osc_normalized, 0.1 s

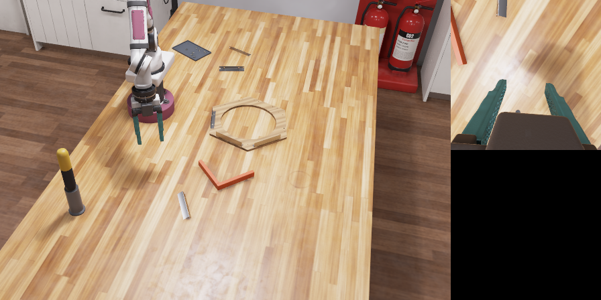R 119 -297 127, 9 -15 -98, -88 -47 -1, 56. Camera 603 -1361 1107, -17 73 -66, 97 25 2

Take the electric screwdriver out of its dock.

[-0.103, -0.095, 0.032, -0.019, -0.006, -0.104, -0.40]
